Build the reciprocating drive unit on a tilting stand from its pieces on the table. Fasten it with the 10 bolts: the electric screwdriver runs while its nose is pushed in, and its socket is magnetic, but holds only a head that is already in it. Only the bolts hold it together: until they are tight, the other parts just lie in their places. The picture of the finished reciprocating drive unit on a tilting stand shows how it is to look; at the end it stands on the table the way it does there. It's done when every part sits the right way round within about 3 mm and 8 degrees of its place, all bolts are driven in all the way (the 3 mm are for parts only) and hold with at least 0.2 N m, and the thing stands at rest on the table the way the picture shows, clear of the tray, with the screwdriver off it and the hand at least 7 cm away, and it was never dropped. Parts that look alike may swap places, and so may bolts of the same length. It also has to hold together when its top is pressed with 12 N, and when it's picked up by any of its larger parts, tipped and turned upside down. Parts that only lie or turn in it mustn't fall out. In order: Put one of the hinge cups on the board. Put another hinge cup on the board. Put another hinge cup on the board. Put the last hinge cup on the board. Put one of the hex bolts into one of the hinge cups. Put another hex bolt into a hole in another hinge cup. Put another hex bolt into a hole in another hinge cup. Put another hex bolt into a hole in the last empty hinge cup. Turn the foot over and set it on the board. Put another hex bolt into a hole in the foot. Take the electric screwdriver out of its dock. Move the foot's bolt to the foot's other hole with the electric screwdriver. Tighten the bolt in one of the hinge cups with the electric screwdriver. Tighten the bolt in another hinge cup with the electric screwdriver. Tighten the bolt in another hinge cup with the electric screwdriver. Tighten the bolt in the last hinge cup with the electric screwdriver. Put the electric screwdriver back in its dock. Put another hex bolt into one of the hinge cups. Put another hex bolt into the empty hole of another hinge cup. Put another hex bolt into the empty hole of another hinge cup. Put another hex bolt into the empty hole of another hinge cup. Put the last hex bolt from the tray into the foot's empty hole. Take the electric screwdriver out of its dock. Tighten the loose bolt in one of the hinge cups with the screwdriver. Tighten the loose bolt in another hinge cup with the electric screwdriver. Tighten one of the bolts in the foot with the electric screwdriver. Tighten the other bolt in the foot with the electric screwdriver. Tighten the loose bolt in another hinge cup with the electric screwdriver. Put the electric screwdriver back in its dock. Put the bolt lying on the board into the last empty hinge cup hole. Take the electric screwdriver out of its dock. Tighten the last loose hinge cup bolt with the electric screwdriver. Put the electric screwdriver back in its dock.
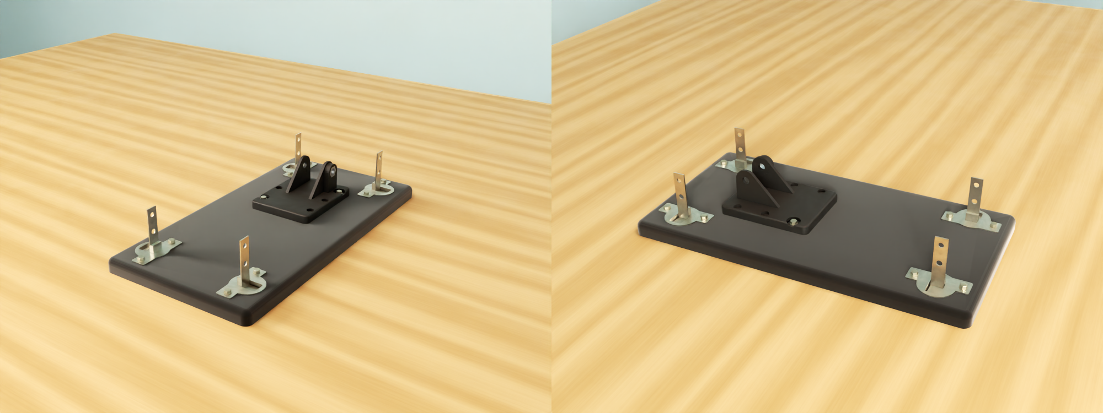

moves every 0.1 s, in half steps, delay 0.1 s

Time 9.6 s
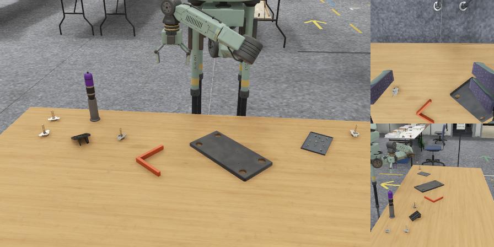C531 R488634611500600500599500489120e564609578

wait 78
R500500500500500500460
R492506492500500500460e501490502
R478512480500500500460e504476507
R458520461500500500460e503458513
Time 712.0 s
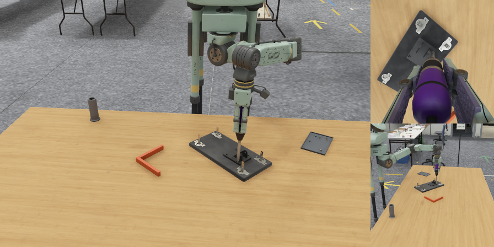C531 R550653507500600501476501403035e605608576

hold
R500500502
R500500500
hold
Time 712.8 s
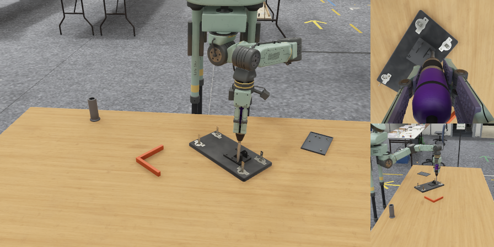C531 R550654507500600501476501403035e605609577

hold
hold
hold
hold
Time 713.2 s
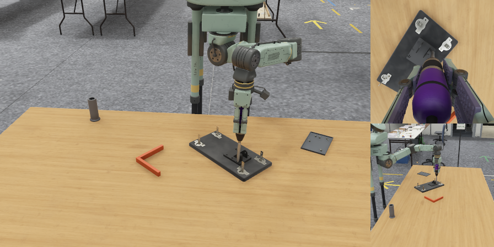C531 R550654507500600501476501403035e605609576

hold
hold
hold
hold
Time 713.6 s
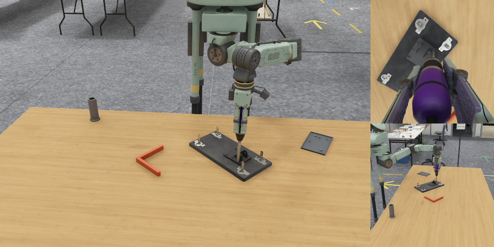C531 R550654507500600501476501403035e605609576

hold
hold
hold
hold
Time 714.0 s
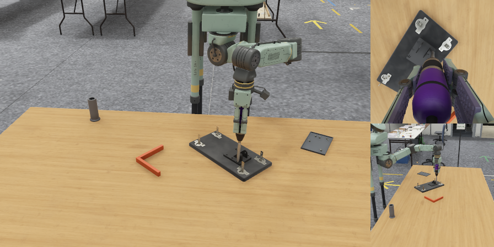C531 R550654507500600501476501403035e605609576

hold
hold
hold
hold
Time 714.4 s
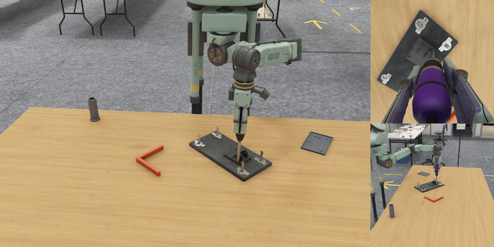C531 R550654507500600501476501403035e605609576

hold
hold
hold
hold
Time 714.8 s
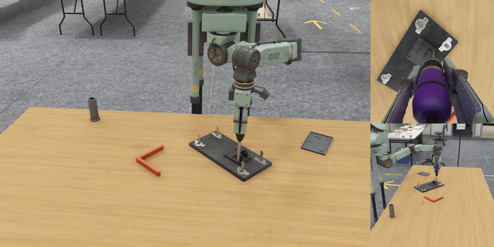C531 R550654507500600501476501403035e605609576

hold
hold
hold
hold
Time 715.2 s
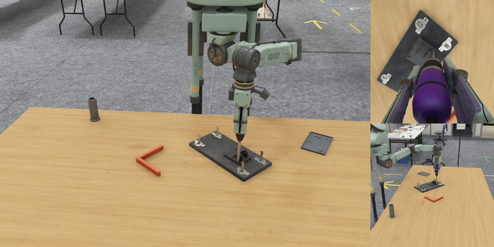C531 R550654507500600501476501403035e605609576

hold
hold
hold
hold
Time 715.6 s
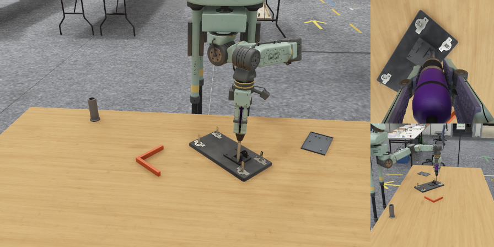C531 R550654507500600501476501403035e605609576

hold
hold
hold
hold
